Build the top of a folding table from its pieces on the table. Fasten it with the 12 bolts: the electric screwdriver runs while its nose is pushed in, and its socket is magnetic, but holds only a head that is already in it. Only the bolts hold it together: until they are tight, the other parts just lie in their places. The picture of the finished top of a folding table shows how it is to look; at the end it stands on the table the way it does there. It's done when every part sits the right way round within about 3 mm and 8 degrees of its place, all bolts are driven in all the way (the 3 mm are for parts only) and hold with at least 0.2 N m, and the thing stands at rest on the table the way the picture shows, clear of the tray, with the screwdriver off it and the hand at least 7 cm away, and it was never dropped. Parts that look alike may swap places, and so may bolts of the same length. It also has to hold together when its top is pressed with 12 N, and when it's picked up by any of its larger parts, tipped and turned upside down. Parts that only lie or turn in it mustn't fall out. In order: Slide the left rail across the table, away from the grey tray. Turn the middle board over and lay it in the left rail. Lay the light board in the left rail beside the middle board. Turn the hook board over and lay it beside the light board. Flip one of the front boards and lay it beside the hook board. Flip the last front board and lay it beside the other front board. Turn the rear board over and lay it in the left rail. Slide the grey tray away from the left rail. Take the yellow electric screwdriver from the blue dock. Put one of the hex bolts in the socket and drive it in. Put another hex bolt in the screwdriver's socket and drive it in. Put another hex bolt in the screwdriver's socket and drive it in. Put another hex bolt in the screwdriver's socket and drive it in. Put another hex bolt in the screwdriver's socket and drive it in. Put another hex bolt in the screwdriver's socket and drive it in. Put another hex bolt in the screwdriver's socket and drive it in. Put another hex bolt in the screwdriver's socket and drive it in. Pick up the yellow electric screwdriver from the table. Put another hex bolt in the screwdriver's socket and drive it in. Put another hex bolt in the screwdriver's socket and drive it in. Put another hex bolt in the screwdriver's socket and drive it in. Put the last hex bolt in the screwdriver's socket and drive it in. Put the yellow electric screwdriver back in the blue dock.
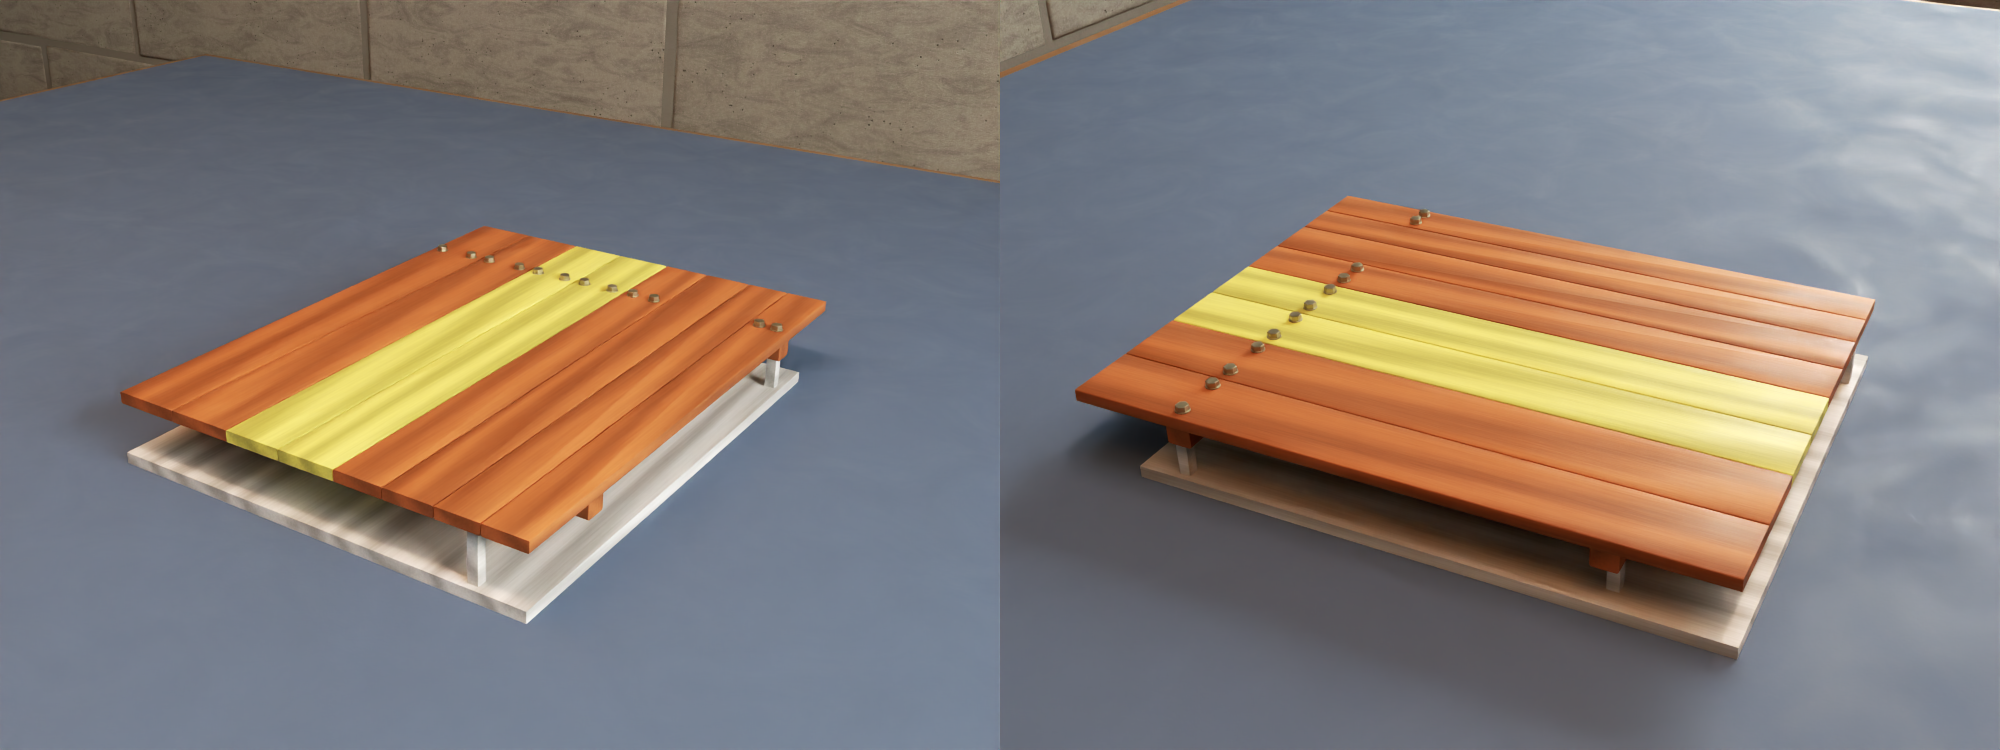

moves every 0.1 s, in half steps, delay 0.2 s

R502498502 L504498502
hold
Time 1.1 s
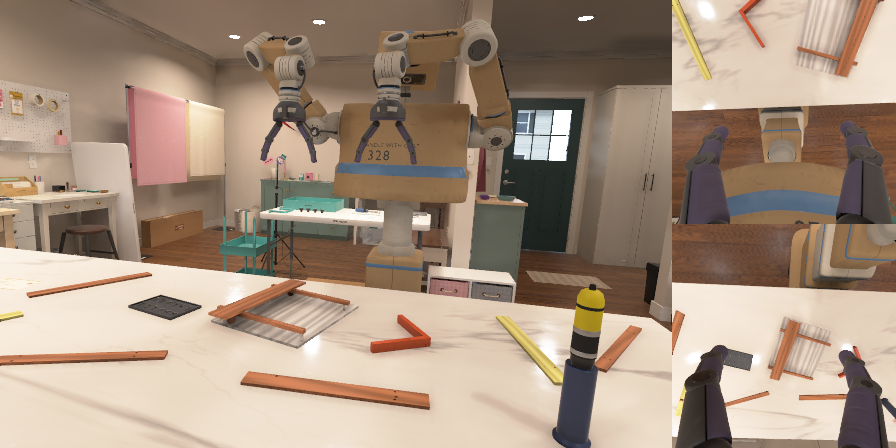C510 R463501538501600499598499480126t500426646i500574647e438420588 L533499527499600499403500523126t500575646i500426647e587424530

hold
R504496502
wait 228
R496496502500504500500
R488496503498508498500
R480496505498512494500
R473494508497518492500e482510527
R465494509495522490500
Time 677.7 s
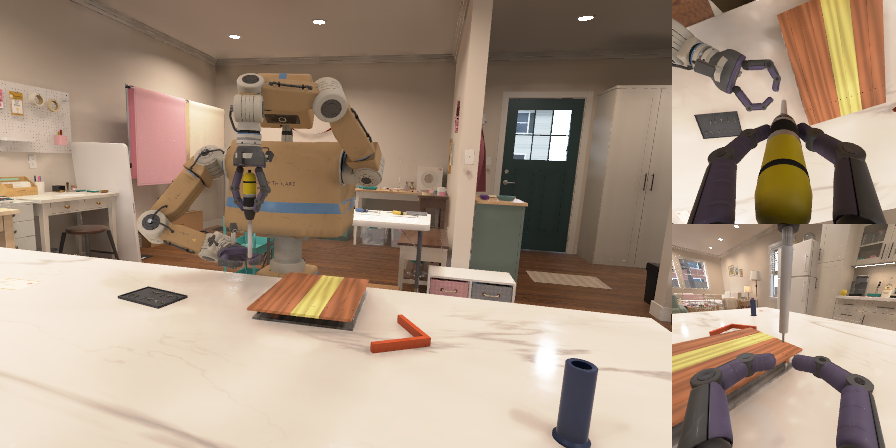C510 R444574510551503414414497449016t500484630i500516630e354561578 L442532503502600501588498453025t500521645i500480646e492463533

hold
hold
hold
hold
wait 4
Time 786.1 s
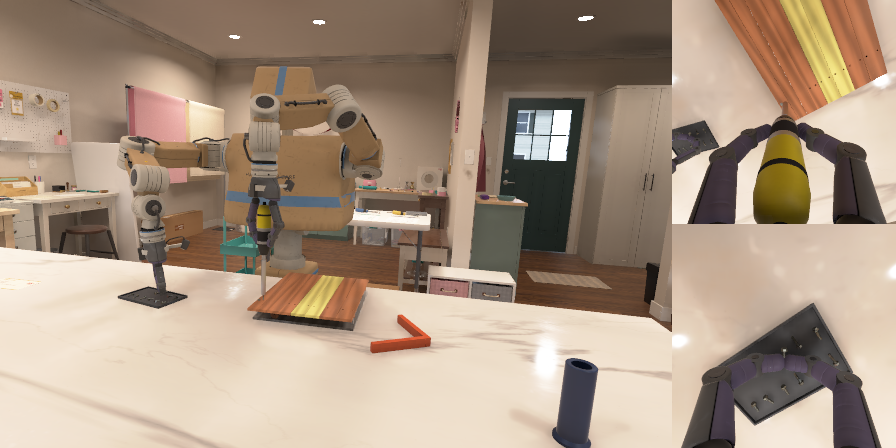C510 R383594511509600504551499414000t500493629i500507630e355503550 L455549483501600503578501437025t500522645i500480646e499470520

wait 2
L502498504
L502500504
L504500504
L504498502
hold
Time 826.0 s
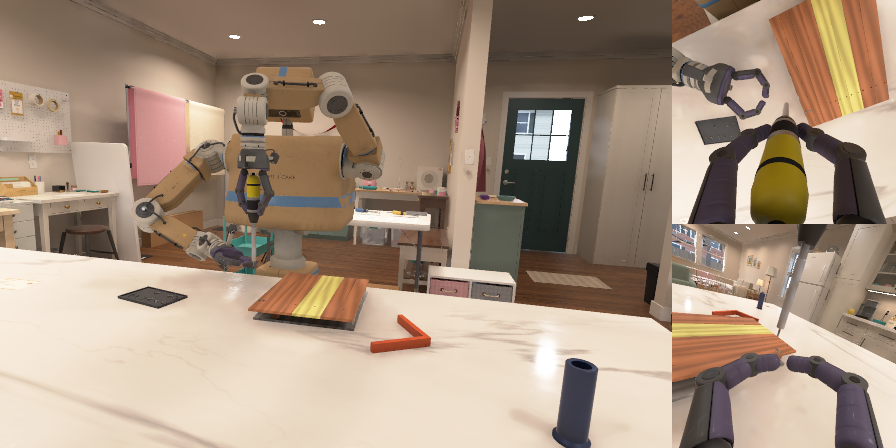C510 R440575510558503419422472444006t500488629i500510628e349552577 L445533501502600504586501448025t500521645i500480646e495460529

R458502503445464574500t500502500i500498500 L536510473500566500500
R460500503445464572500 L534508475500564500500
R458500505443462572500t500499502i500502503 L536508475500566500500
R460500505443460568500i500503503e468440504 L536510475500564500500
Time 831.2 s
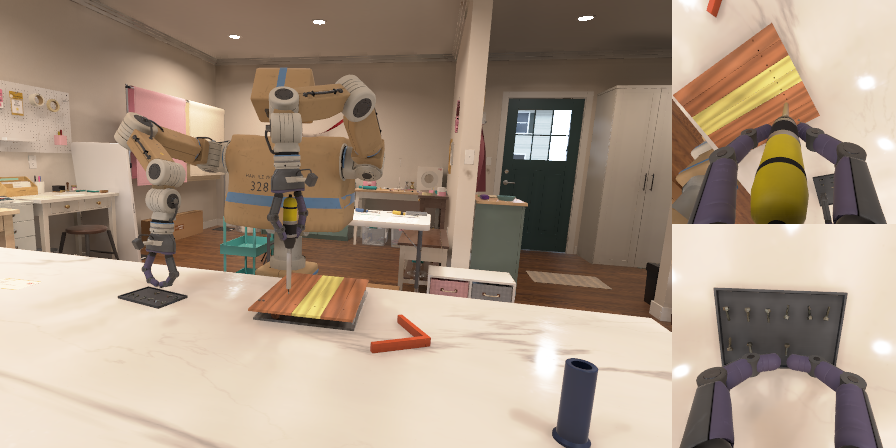C510 R385591516496600492409499541005t500488630i500511631e354488552 L472544485506600499438503422025t500521645i500480646e508463522

hold
hold
hold
hold
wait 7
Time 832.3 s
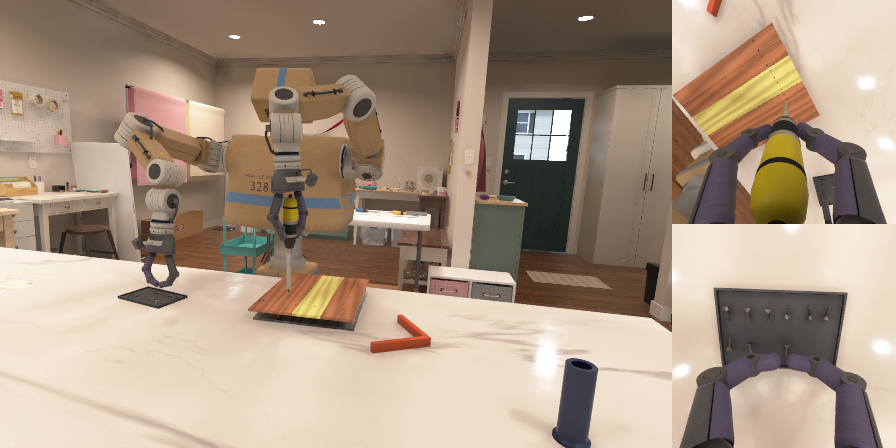C510 R385591516496600492409499541005t500488630i500511631e354488552 L472544485506600499438503422025t500521645i500480646e508463522

hold
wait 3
R500498504
R500506504500504500500
R498514506498508502500
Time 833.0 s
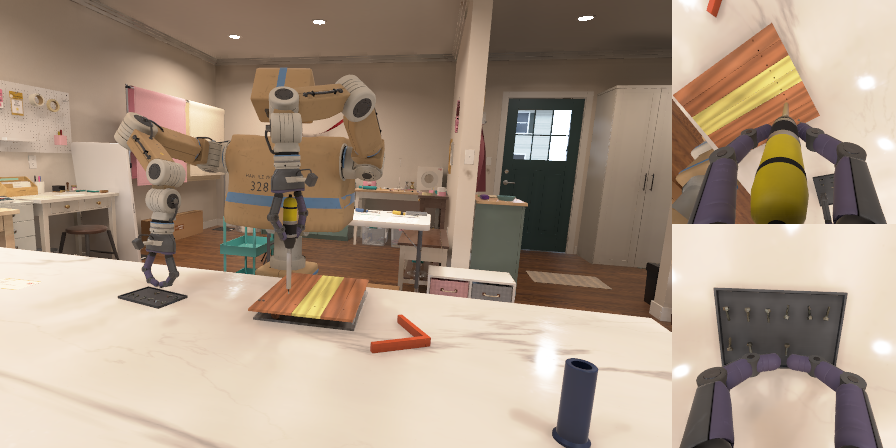C510 R385591516496600492409499541005t500488630i500511631e354488552 L472544484506600499438503422025t500521645i500480646e508463522

R498518506498508502500
R498516504500504500500e496526496
R500510502
R500508502e496522498
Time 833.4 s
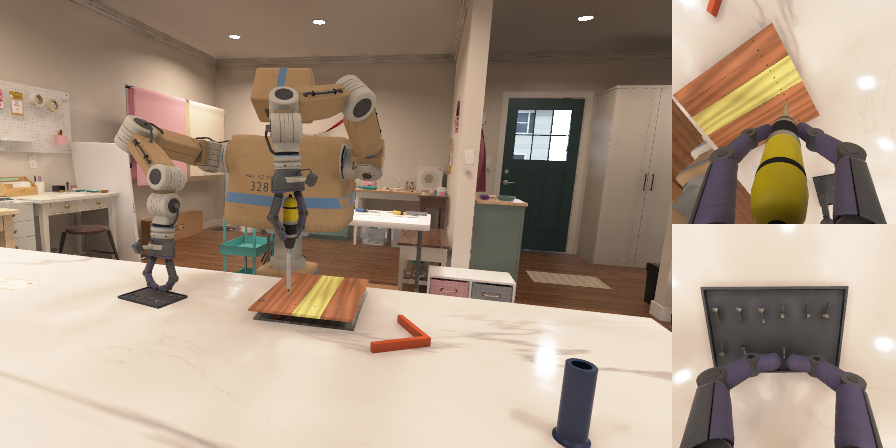C510 R384594517494599491410499544005t500488630i500511631e354490551 L472544484506600499438503422025t500521645i500480646e508463522

hold
R500500502 Li500535481
hold
R500500502i500499500
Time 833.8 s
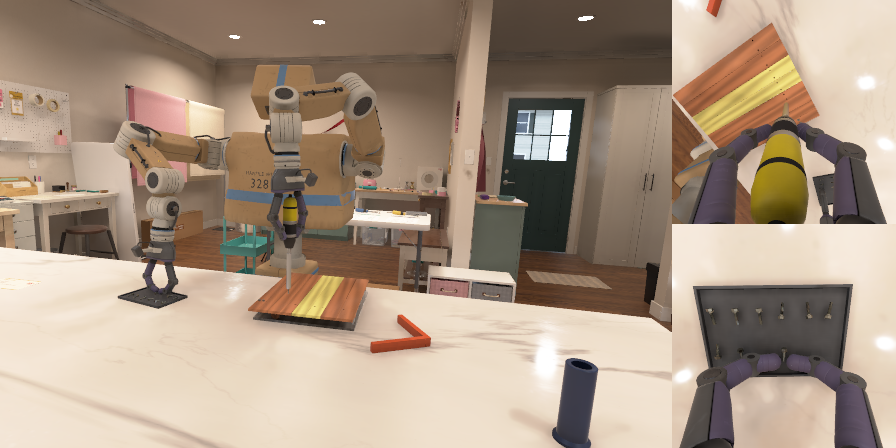C510 R384596517495600492411499545005t500489630i500510630e353494551 L472544485506600499438503422025t500521645i500480646e508462521

R500502502t500502499i500496498
R500504502t500504498i500493497
R500504502t500505498i500493497
R500504502
Ri500496498
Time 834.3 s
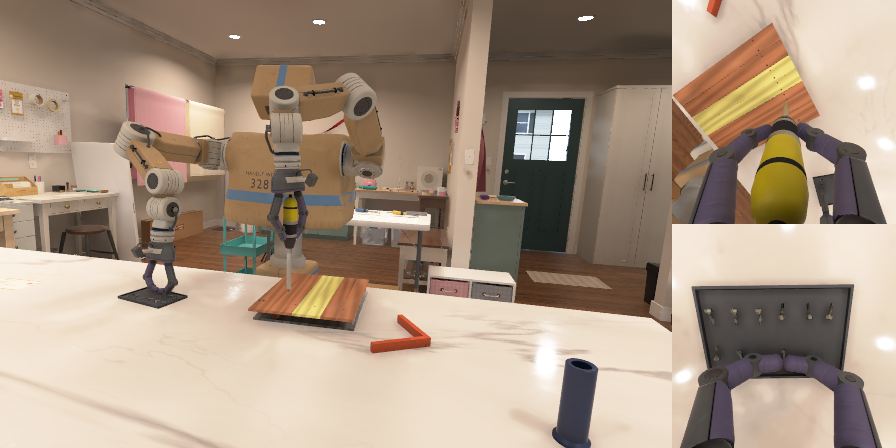C510 R384597517495600492411499545000t500491628i500506628e353494551 L472544485506600499438503422025t500521645i500480646e508462521

hold
hold
Rt500503500
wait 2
Ri500495498
hold
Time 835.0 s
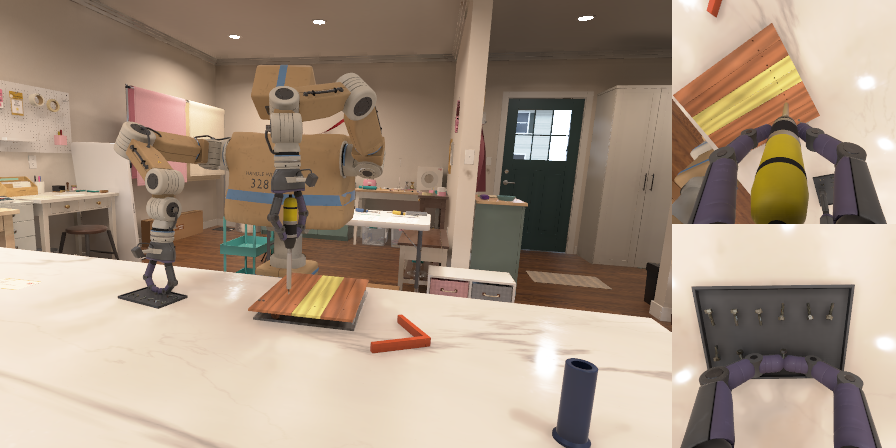C510 R384597517495600492411499545000t500492628i500507628e353495551 L472544485506600499438503422025t500521645i500480646e508462521

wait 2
Rt500502500
R500500504i500496499
R500496504t500501500
R500490504i500497499
R500486502
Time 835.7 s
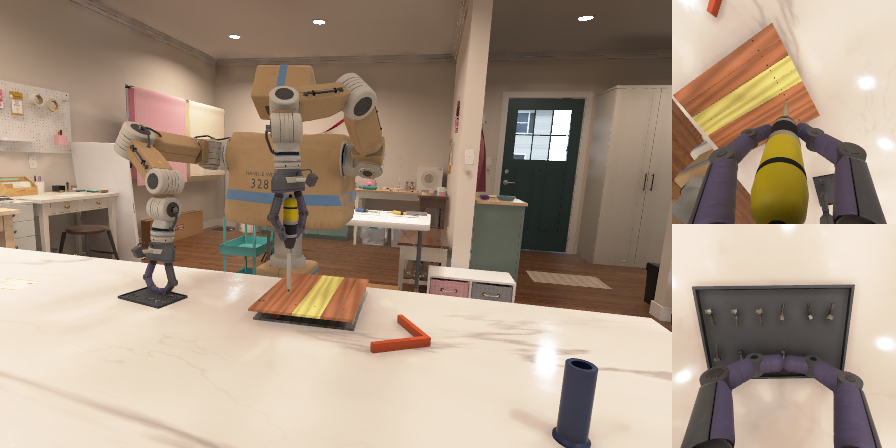C510 R384597517495600492411499545000t500492628i500506628e353494551 L472544485506600499438503422025t500521645i500480646e508462521

R500484502t500502499i500496498
R500488502t500502500
R500492502
hold
